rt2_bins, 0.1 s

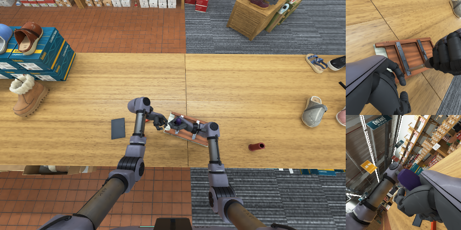R 394 26 991, -46 89 8, 89 45 12, 0, tips 35 64 102, 21 39 66, 5 38 66, -11 34 62, -26 31 59. L 419 58 880, -80 -40 -44, -59 50 63, 4, tips 15 -33 109, 22 -60 109, 5 -44 74, -11 -40 66, -27 -38 60. Base. Head 0 69. Camera 216 0 1645, 36 0 -93, 0 -100 0

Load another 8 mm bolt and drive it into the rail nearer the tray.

0 128 128 127 128 128 128 255 128 128 128 128 128 128 128 128 128 128 128 128 128 128 128 128 128 128 128 128 128 247 128 128 128 128 128 128 128 128 128 128 128 128 128 128 128 128 128 128 128 128
